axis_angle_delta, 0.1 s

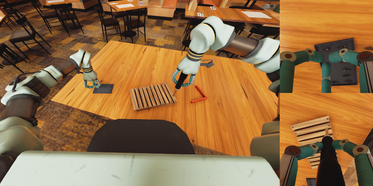R 450 -211 223, 1 1 -100, -87 50 0, 22, tips 0 -16 146, 19 10 146, -18 9 146. L 551 363 44, -11 9 -99, 95 30 -8, 12, tips 0 14 132, 12 -7 133, -12 -7 132. Base. Camera 100 1 598, 58 1 -81, 2 -100 0

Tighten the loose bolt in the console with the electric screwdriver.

right position: -1.0 -0.1 -1.8; rotation: 0.07 1.00 0.06 0.6; gripper: 0.8; thumb: 0.0 1.9 -1.1; index: -2.7 -1.2 -1.7; middle: 2.6 -1.3 -1.7
left position: 0.0 0.0 0.0; gripper: 1.2; thumb: 0.0 0.0 0.0; index: 0.0 0.0 0.0; middle: 0.0 0.0 0.0
base: 0.0 0.0 0.0
